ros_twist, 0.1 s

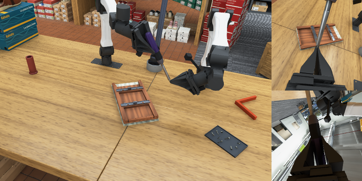R 383 87 315, 37 93 -4, -89 36 29, 28. L 366 174 174, 15 -81 -57, -98 -19 1, 1. Camera 1211 289 725, -77 -26 -59, -34 94 3

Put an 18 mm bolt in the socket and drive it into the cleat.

right_twist: {linear: {x: -0.004, y: 0.009, z: -0.016}, angular: {x: -0.08, y: 0.33, z: -0.64}}
right_gripper: {position: 0.018}
left_twist: {linear: {x: 0.001, y: 0.002, z: -0.005}, angular: {x: 0.03, y: 0.00, z: 0.00}}
left_gripper: {position: 0.000}
